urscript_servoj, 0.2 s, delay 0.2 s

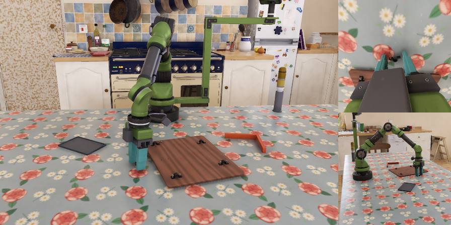R joints 0 44 -16 89 -3 53 30, 479 -109 18, 4 -7 -100, -89 -45 0, 44. Camera 1259 -83 433, -95 9 -31, 9 100 1
servoj([-0.0057, 0.7719, -0.2870, 1.5580, -0.0522, 0.9219, 0.5265])
rq_move(136)

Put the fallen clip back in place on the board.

servoj([-0.1454, 0.7362, -0.3753, 1.6680, -0.0797, 0.7584, 0.6957])
